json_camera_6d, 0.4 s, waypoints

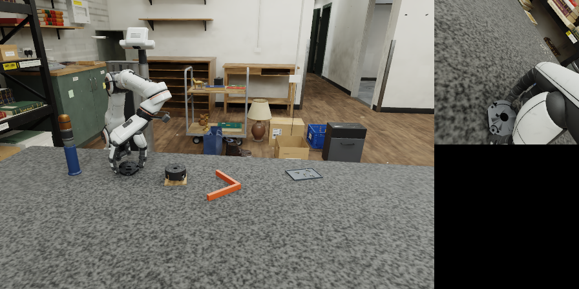R -332 82 1050, -4 91 42, -85 19 -49, 43, tips 20 23 177, 22 112 178, 9 64 89, -15 61 79, -31 59 72. Base. Camera 487, 1 -93 -36
{"arm": {"position": [-0.332, 0.082, 1.050], "rotation": [0.525, 0.377, -0.763, -0.850, 0.189, -0.491], "gripper": 0.043, "thumb": [0.020, 0.023, 0.177], "index": [0.022, 0.112, 0.178], "middle": [0.009, 0.064, 0.089], "ring": [-0.015, 0.061, 0.079], "little": [-0.031, 0.059, 0.072]}, "base": [0.000, 0.000, 0.000]}

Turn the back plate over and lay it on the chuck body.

{"arm": {"position": [-0.332, 0.084, 1.051], "rotation": [0.521, 0.443, -0.730, -0.850, 0.190, -0.491], "gripper": 0.028, "thumb": [0.022, 0.045, 0.173], "index": [0.023, 0.092, 0.176], "middle": [0.009, 0.064, 0.089], "ring": [-0.015, 0.061, 0.079], "little": [-0.031, 0.059, 0.072]}, "base": [0.000, 0.000, 0.000]}
